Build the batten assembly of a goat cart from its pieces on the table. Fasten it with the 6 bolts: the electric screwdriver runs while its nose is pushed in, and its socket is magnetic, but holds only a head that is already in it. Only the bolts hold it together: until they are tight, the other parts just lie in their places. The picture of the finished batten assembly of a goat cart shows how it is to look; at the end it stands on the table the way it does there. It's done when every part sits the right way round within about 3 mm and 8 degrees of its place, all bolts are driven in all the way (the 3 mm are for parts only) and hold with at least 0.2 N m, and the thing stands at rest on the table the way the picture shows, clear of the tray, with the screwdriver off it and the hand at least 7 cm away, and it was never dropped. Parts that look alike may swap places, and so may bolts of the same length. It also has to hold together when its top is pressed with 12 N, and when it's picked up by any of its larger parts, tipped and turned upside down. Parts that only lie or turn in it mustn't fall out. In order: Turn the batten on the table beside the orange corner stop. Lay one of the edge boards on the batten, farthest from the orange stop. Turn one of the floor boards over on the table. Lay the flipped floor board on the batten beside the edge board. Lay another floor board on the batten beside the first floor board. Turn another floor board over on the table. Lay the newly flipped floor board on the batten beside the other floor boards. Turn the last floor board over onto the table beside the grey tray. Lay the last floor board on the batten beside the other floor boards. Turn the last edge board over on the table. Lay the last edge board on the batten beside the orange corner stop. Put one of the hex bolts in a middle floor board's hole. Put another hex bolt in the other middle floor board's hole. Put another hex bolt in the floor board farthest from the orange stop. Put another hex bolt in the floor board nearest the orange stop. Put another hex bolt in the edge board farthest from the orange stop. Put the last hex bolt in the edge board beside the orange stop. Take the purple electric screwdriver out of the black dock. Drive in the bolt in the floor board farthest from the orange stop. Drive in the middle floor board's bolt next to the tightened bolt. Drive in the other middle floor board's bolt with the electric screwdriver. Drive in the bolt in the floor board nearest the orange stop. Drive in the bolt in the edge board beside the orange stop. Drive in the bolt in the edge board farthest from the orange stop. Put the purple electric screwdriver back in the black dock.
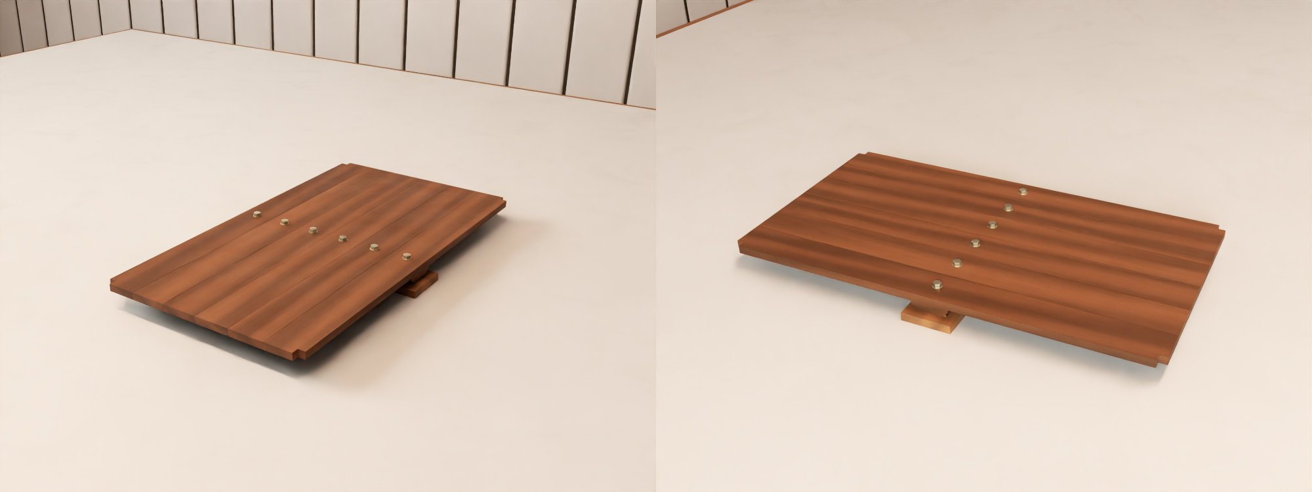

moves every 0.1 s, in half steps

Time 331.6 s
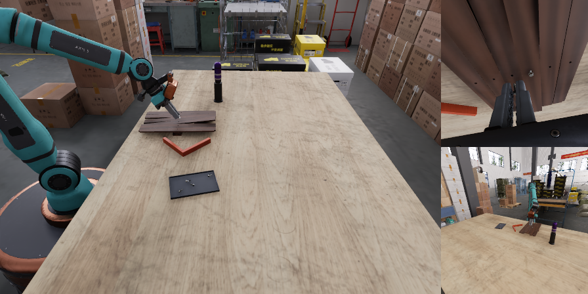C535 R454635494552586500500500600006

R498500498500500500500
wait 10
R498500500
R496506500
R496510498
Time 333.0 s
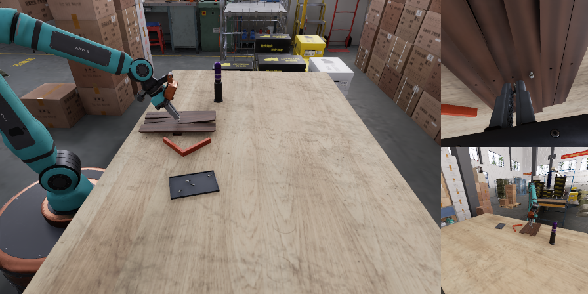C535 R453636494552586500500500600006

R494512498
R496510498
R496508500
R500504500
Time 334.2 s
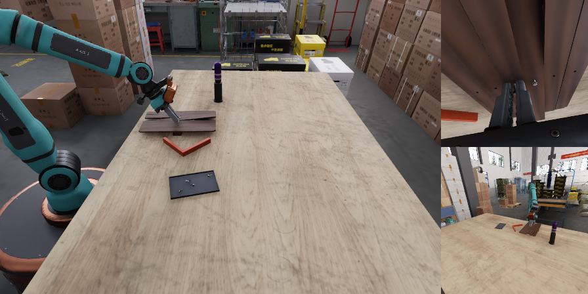C535 R453638494552586500500500600006

R500500502
R498498504
R496498502
R494496498
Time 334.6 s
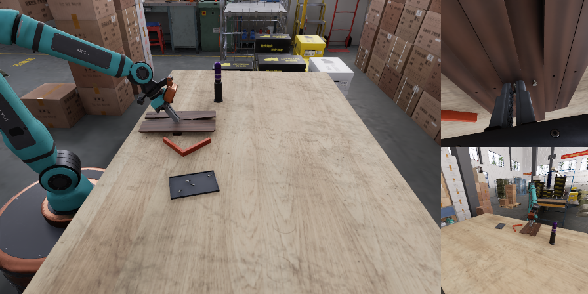C535 R453639494552586500500500600006

R496498496
R498498496
R500500498500500502500
R500500500
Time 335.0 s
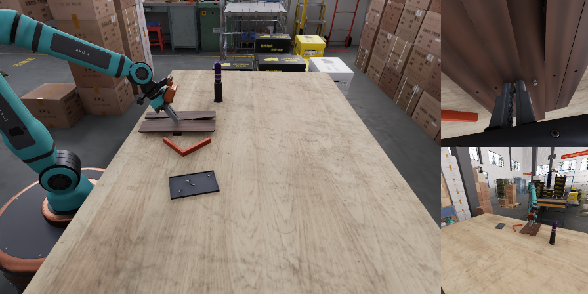C535 R453639494551586501500499600006

R500502502
hold
R498502500
hold
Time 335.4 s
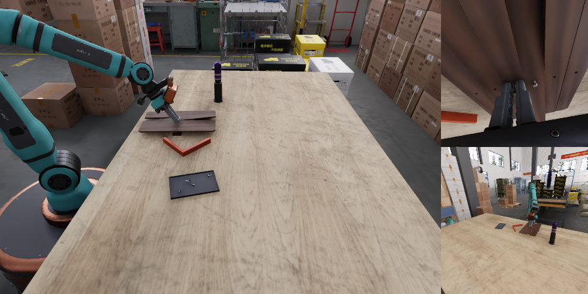C535 R453639494551586500500500600006

R498498498
hold
hold
hold
hold
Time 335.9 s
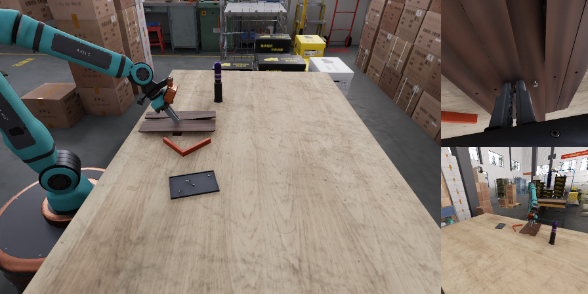C535 R453639494551586501500499600006

hold
R498498500500500500514
R498498500500500500504
hold
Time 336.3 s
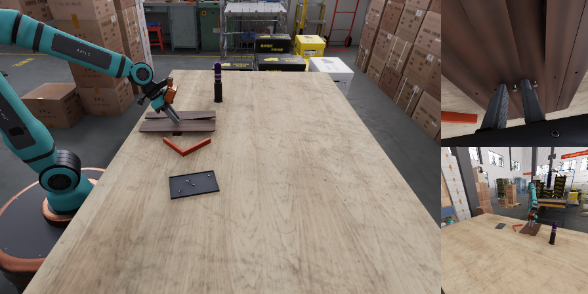C535 R453639494551586501500499600010

hold
hold
hold
hold
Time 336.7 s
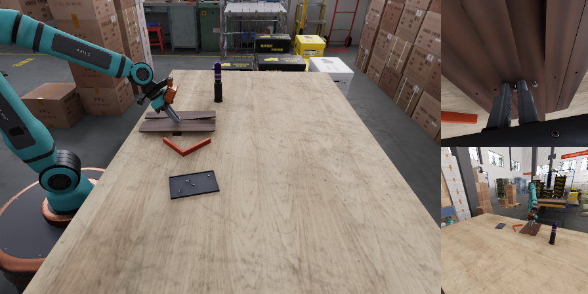C535 R453639494551586501500499600010

hold
hold
hold
hold
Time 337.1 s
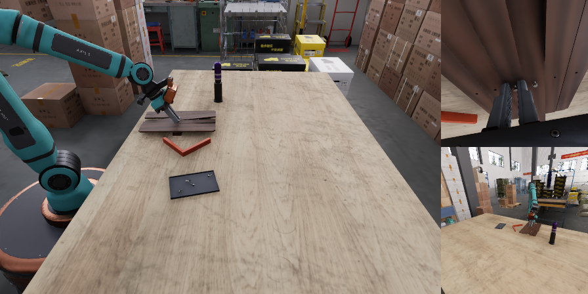C535 R453639494551586501500499600010

hold
hold
hold
hold
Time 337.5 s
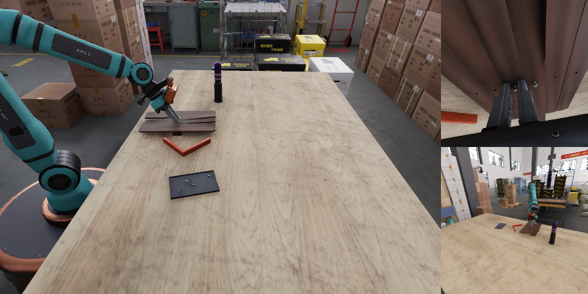C535 R453639494551586501500499600010

hold
hold
hold
hold
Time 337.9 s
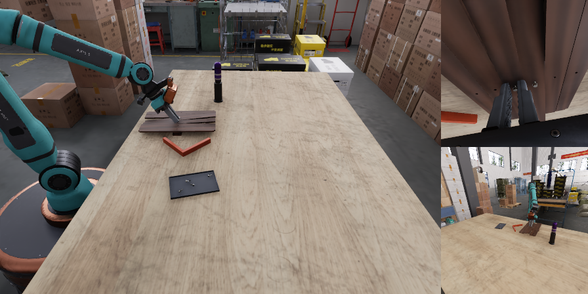C535 R453639494551586501500499600010

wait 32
R498494498
R498482498
R498466492500500502500
R498444480500504508500
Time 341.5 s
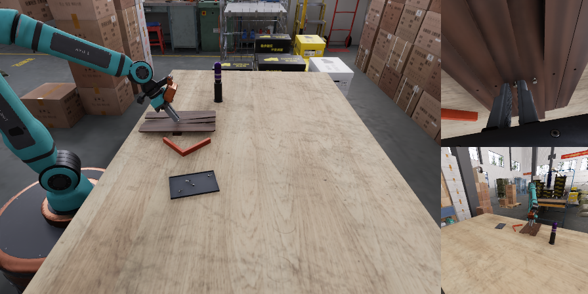C535 R453637494551586501500499600010

R504436456500508516515
R514440426500512528500
R524456398503516538500
R530472381504518546500
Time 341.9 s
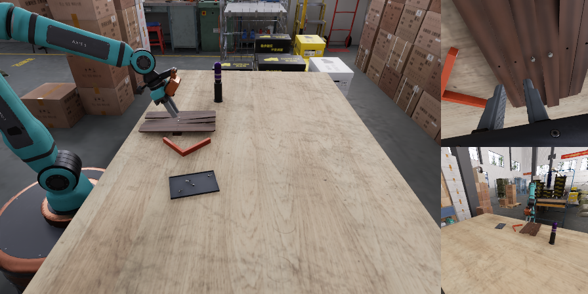C535 R454628485541591499504499600025

R529484378505520550500
R528494379507522554500
R527498382509524557500
R528498378511524559500
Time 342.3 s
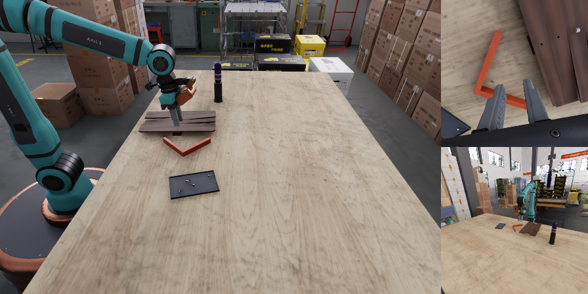C535 R460625462508600500519498598025

R529498376512524561500
R533498374513524558500
R533500375515524558500
R532500375518524557500
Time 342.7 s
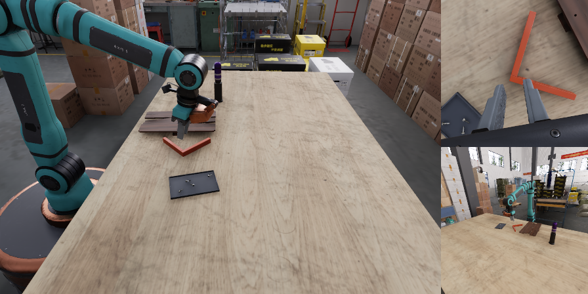C535 R466625440474596511533498594025

R530504375519522555500
R528508375520520552500
R527514377521520548500
R529524383520518543500
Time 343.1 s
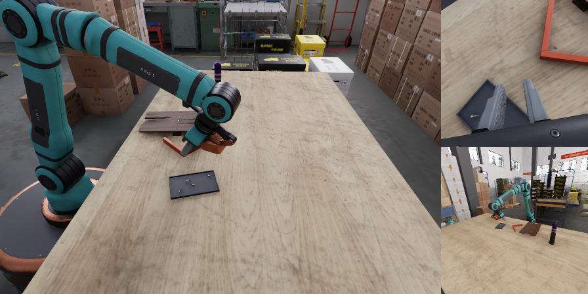C535 R471626419449582527545499589025

R529538393519516537500
R522554419515512531500
R512562449510510522500
R503554477506506513500
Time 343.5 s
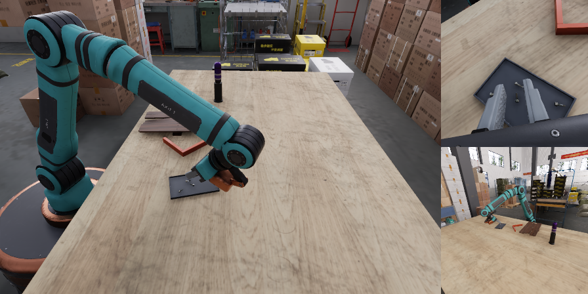C535 R476635403437567540553499585025

R498536494503502505500
R498518501
hold
hold
